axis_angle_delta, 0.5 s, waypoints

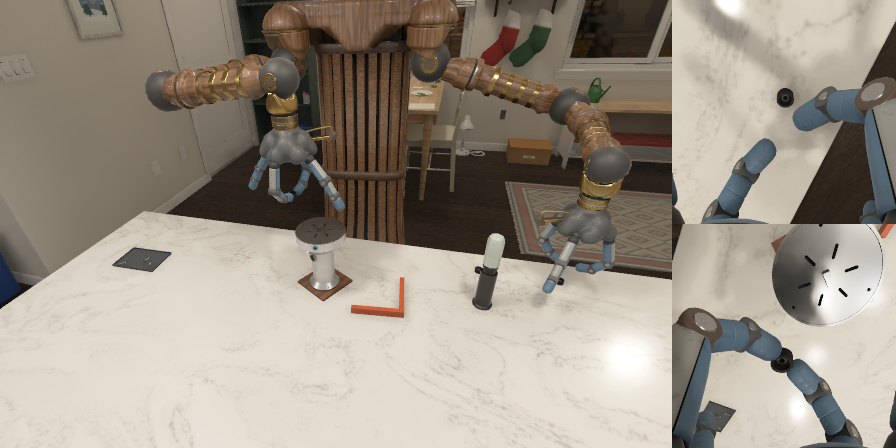R 622 -85 1020, -1 -1 -100, 95 -31 0, 15, tips 0 -17 163, 132 0 169, 0 18 163, -132 0 168. L 558 621 821, -1 0 -100, -59 -81 0, 30, tips 0 24 163, 145 0 159, 0 -25 163, -146 0 157. Base. Camera 1384 189 1434, -83 -18 -53, -19 98 -5

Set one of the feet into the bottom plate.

right position: 0.6 2.0 -5.2; rotation: 0.62 -0.77 0.13 0.4; gripper: 0.1; thumb: 0.0 0.3 -0.2; index: 0.0 0.0 0.0; middle: 0.0 -0.3 -0.2; ring: 0.0 0.0 0.0
left position: 0.0 -0.1 0.0; rotation: 0.83 0.52 0.20 0.1; gripper: 3.0; thumb: 0.0 0.0 0.0; index: 0.2 0.0 -0.1; middle: 0.0 0.0 0.0; ring: 0.0 0.0 0.0
base: 0.0 0.0 0.0
